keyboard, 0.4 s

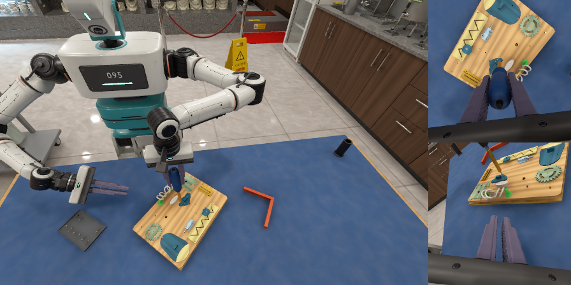R -336 693 375, 87 48 11, -22 58 -78, 9. L -115 566 344, 0 100 0, -99 0 -17, 33. Base. Camera 768, 2 73 68, 100 -2 0

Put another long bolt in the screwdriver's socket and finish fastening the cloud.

R> a17 f3 s10 i9 e5 j8 L> d1 f4 e1 x10
